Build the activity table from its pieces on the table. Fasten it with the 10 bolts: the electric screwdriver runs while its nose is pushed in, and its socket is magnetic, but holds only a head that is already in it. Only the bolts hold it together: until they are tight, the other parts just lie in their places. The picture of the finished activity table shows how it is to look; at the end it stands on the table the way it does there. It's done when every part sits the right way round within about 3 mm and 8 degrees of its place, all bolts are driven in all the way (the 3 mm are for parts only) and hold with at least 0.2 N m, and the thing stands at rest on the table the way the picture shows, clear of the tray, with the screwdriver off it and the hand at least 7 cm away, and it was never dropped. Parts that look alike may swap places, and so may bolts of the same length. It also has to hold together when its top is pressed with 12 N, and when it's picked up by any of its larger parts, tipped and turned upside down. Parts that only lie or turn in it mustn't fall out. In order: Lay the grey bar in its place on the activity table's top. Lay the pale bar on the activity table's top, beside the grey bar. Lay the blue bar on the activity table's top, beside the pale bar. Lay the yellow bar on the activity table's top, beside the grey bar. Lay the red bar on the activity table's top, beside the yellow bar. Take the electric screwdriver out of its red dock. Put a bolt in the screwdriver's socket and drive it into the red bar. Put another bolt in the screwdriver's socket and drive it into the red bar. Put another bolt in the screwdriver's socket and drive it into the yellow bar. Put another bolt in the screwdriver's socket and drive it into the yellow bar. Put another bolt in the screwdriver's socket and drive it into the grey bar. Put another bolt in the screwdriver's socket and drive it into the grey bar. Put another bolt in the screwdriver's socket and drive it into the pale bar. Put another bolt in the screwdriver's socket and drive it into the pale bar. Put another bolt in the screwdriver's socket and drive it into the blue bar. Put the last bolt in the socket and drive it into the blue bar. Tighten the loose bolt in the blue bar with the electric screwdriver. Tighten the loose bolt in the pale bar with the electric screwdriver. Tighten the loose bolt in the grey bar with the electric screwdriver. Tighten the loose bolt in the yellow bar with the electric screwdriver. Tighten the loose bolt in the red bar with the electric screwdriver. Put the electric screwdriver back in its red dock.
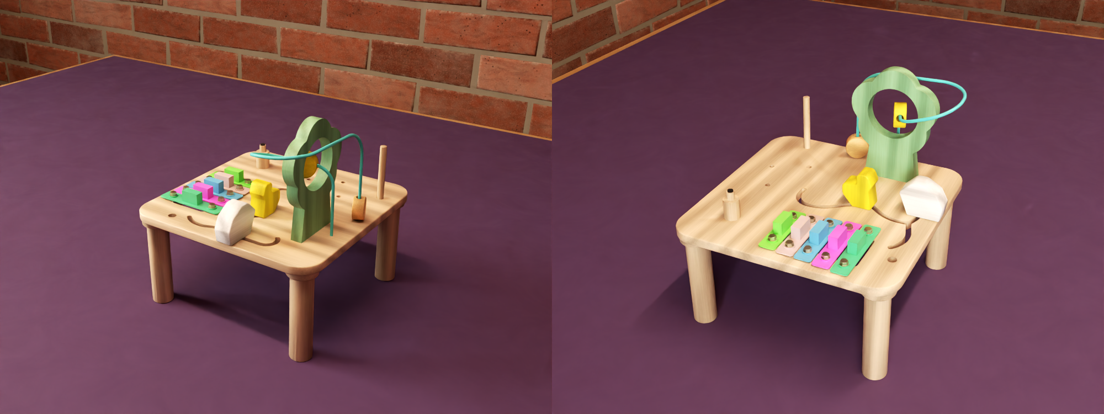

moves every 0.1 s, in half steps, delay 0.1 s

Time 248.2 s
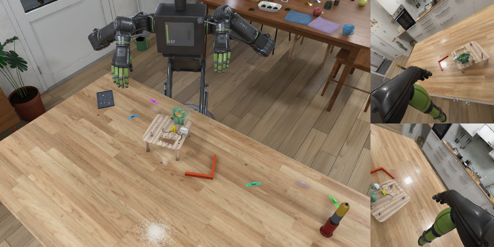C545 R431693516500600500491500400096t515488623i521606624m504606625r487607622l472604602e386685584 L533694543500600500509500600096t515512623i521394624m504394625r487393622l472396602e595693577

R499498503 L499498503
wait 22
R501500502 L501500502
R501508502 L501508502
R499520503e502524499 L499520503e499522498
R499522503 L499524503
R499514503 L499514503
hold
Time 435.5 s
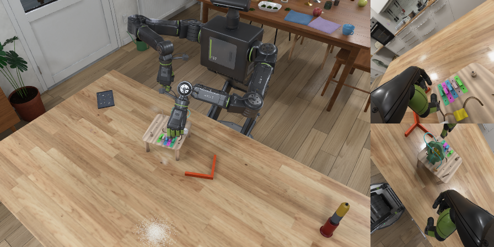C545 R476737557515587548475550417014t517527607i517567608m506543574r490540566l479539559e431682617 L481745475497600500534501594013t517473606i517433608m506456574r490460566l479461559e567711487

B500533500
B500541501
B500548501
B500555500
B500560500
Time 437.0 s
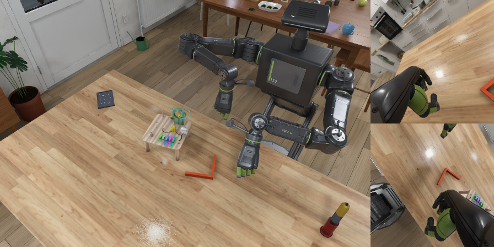C545 R547737504515587548475550417014t517527607i517567608m506543574r490540566l479539559e501682564 L553745421497600500533501594013t517473606i517433608m506456574r490460566l479461559e638711434

B500535500
B500526500
B500517500
B500508500
hold
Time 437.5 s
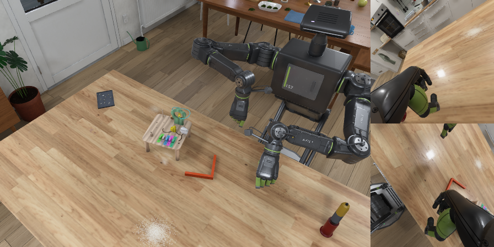C545 R561737493514587548475550417014t517527607i517567608m506543574r490540566l479539559e515682554 L567745411497600501533501594013t517473606i517433608m506456574r490460566l479461559e652711424

hold
hold
hold
hold
hold
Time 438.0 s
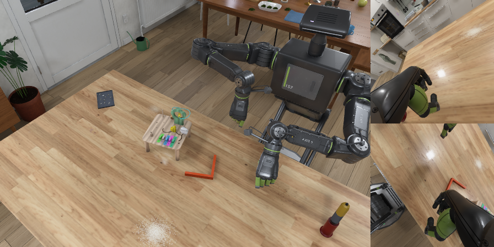C545 R561737494515587548475550417014t517527607i517567608m506543574r490540566l479539559e515682553 L567745411497600500533501594013t517473606i517433608m506456574r490460566l479461559e652711424

hold
hold
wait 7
Lt508496502i500498500m500499502r500500501
Lt531481502i500494499m499496511r499499507l500500503
Lt546463493i504490499m499482526r498492521l498498511
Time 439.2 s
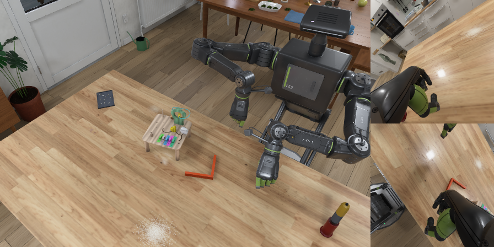C545 R561737494515587548475550417014t517527607i517567608m506543574r490540566l479539559e515682553 L567745411497600500533501594013t519472607i517433608m506456575r490460566l479461559e652711423

Lt540449479i504490498m499467531r497475533l493488521
Lt518449471i504493499m500470522r498465530l490476526
Li503496498r498472518
Lm500490504r499485506l494485509
Lt495494497m500493502r500494502l499491503
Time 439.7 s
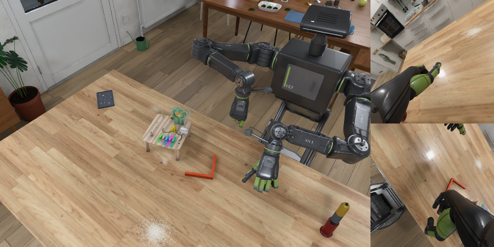C545 R561737494515587548475550417014t517527607i517567608m506543574r490540566l479539559e515682553 L567745411497600500533501594000t569411583i522420606m505423609r487428604l469441588e652711423

Lt497498500
Lt499499499r500498500
Ll500499500
hold
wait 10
L504494500502502499500
